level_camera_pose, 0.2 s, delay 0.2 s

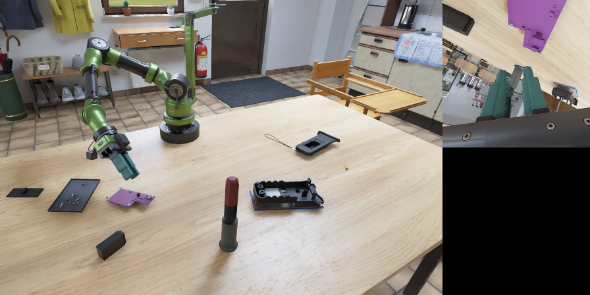R -247 488 649, 60 58 -56, 27 51 82, 20. Camera 584, 2 52 86, 100 -3 0
R438622412560558444527551582020

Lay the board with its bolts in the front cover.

R440621412557573463483555582020
